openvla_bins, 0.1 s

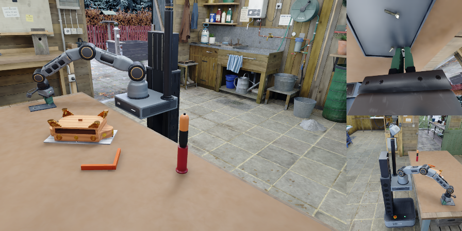R -822 -93 1532, 1 81 58, -88 -27 40, 7. Base. Camera 549, 3 -92 -39

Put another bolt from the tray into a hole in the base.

128 128 128 128 128 128 0 128 128 128
